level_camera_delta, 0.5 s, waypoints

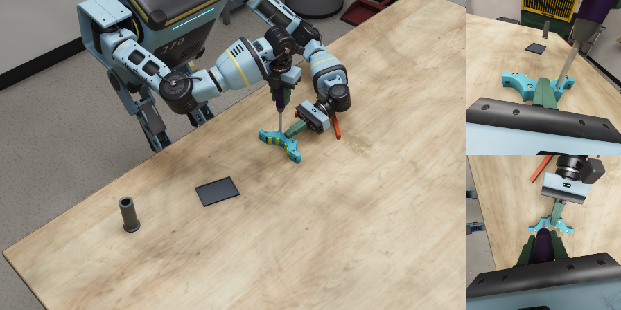R 105 1074 1323, 4 100 6, 85 0 -52, 29. L 132 1205 1304, -81 24 -53, -54 1 84, 0. Base. Camera 1251, -3 70 71, 100 4 0

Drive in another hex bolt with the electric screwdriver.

R500508498500500501471 L500515502504500497501 B500500500
